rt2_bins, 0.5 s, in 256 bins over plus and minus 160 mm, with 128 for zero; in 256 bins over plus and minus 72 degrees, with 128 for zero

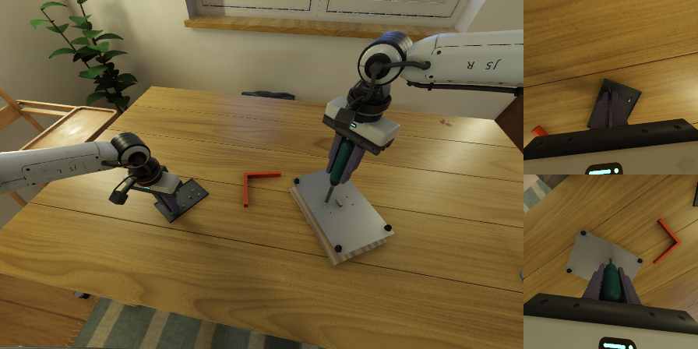R 494 -169 961, 0 0 -100, 76 65 0, 31. L 491 290 780, 7 -1 -100, 20 98 0, 7. Base. Camera 148 3 1353, 65 2 -76, 4 -100 0

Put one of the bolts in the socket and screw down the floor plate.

0 129 128 121 128 128 128 254 128 129 124 128 128 128 255 128 128 128
